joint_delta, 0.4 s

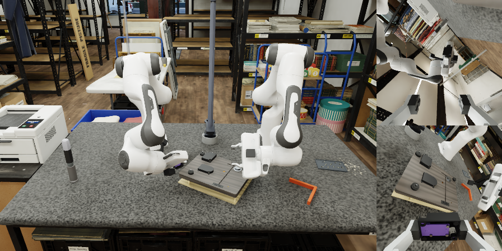R joints -4 32 10 103 43 92 -7, 562 -165 197, -59 68 -44, 33 70 63, 49. L joints 0 21 11 131 97 83 -107, 539 79 229, 0 -100 0, 71 0 -70, 56. Camera 1585 -92 879, -90 -3 -44, -3 100 0

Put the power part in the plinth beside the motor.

R489464532598681430513490
